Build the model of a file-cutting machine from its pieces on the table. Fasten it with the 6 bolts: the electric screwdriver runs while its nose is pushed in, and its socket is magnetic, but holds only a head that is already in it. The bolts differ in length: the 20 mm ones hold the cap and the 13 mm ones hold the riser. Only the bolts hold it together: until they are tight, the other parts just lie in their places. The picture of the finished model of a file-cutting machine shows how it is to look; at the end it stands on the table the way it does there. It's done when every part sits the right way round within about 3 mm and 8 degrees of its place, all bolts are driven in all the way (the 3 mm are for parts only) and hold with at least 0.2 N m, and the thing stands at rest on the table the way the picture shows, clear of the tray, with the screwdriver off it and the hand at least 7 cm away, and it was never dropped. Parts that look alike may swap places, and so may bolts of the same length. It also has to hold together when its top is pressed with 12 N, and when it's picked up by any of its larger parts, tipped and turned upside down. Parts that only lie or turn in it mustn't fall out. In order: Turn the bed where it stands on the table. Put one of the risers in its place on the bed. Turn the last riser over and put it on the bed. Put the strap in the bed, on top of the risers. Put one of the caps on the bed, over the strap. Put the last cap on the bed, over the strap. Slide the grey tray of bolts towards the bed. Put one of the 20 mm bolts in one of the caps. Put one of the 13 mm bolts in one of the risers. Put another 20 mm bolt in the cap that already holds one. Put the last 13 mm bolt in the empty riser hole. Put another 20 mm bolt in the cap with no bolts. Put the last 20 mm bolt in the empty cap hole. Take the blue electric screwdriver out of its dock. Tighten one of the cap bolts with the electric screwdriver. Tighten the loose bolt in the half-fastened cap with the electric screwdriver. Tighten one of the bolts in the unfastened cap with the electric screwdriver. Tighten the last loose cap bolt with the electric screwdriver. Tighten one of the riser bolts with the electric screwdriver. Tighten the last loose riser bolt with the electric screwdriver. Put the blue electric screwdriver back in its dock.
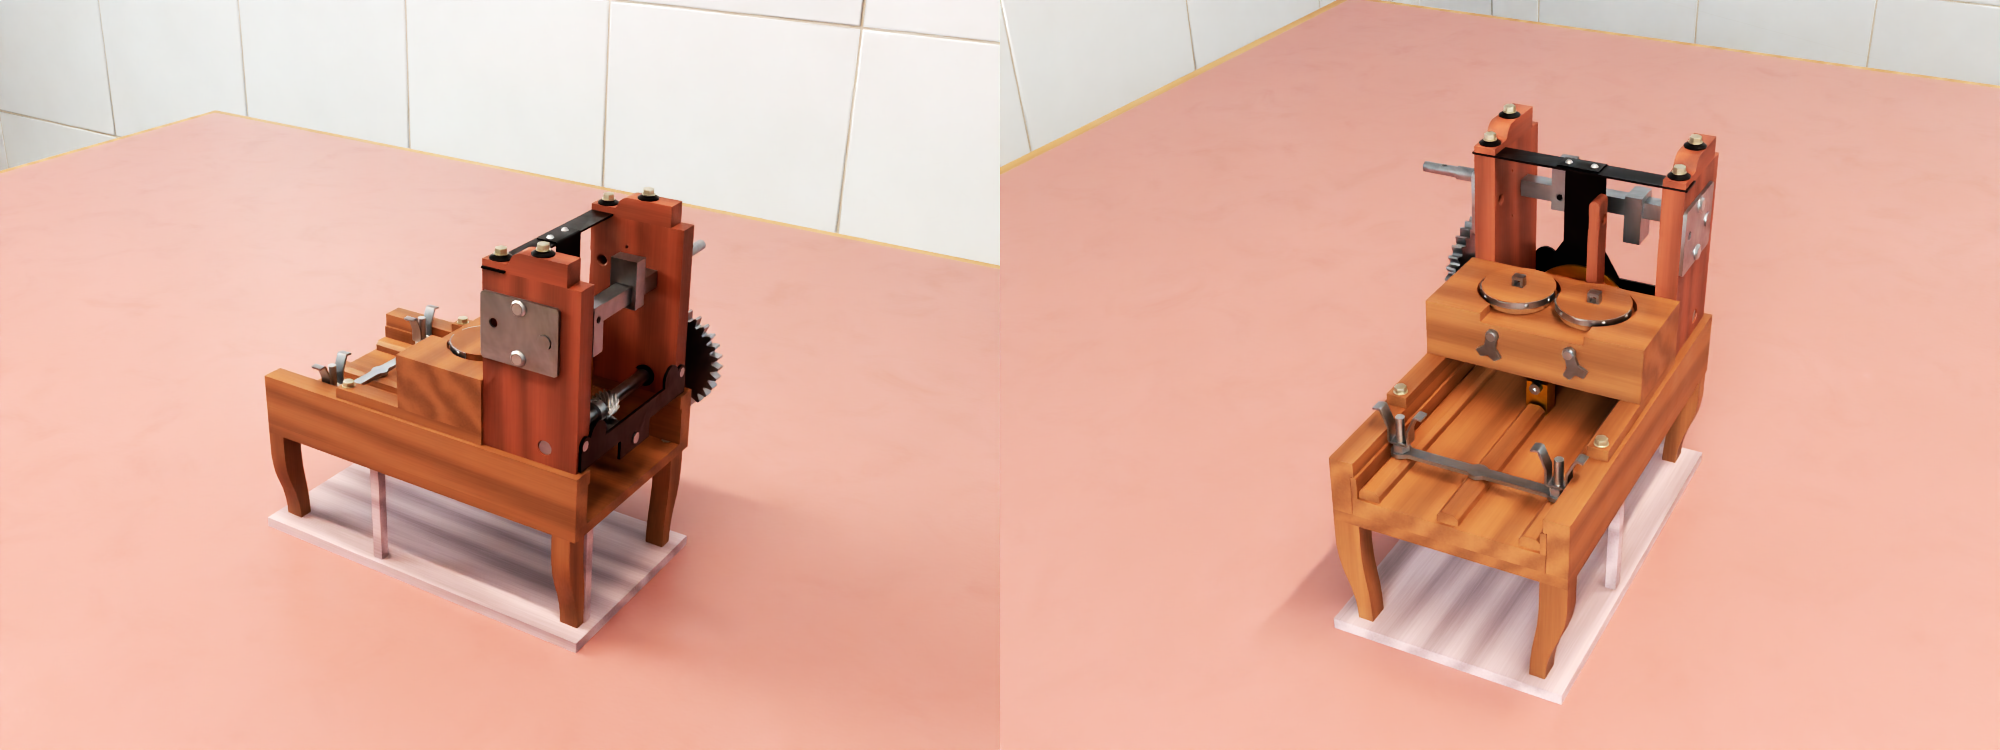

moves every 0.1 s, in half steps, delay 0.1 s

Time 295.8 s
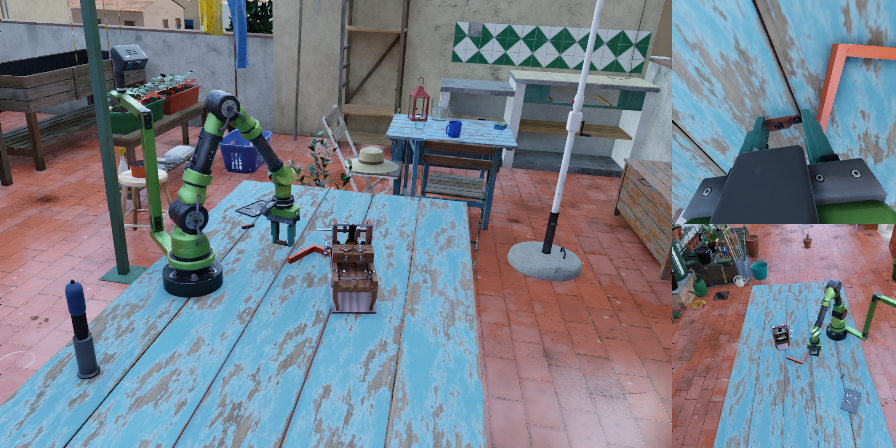C524 R464693644500600500591500460045e426578612

R537422474500536500500
R537422474500540500500
R539422473498540501500
R541422472498540501500
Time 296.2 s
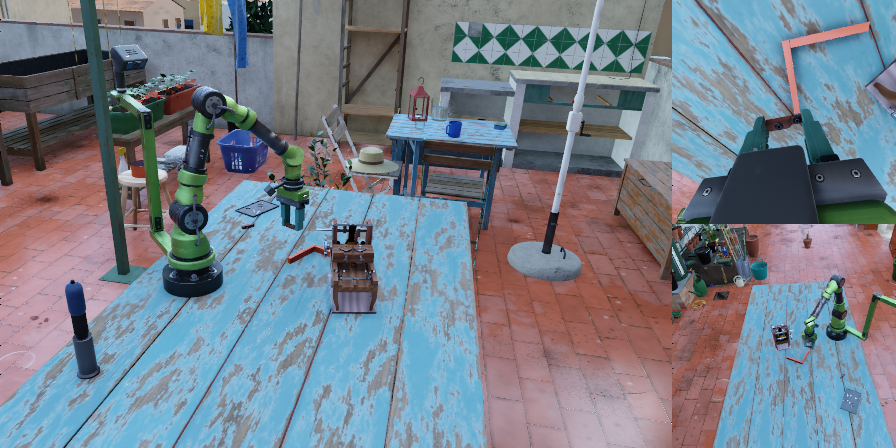C524 R472676639500600500577500436045e418575604

R542422470498540501500
R544426465499540498500
R546432459499540498500
R552438453498540501500
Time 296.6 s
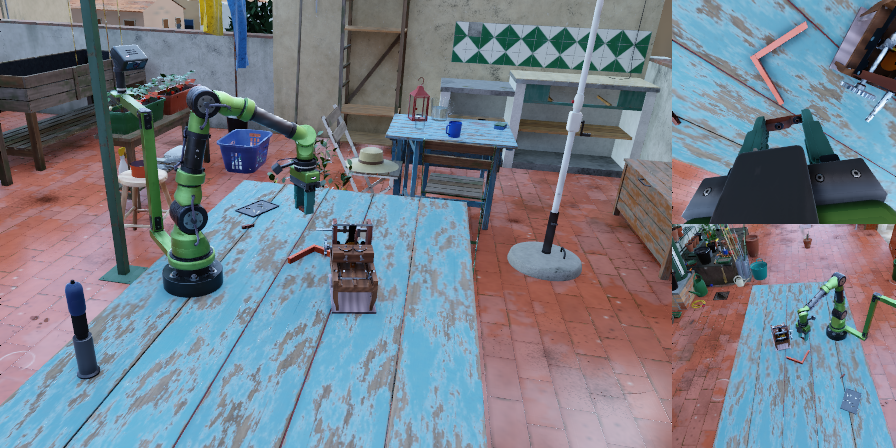C524 R482658631500600499554499416045e415574601

R555448445498538501500
R555462434499538498500
R555476430499540498500
R554492428499538498500
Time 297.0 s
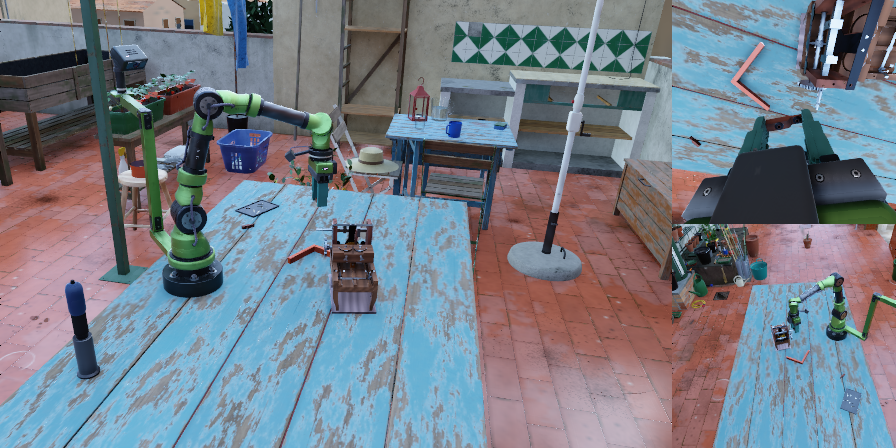C524 R493648618500600499526499403045e419574600

R548506433499530498500
R539514443500518500500
R527520456500508500500
R512526478
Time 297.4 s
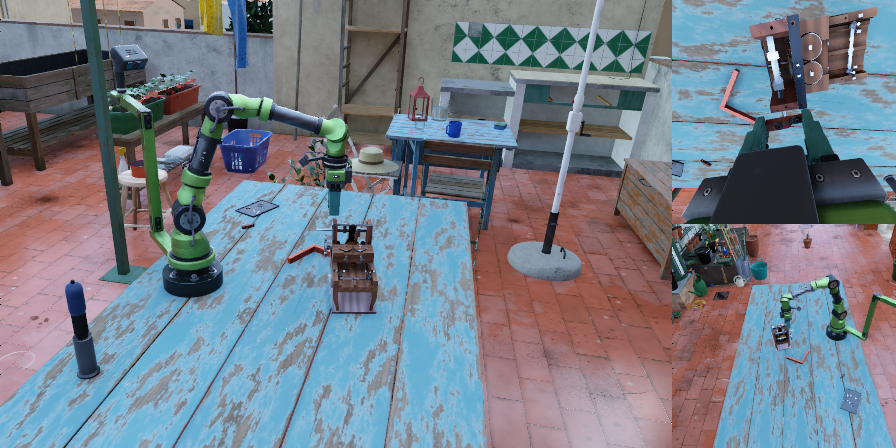C524 R503649604500600499506499400045e426577600

R504524494
R500514500
hold
hold
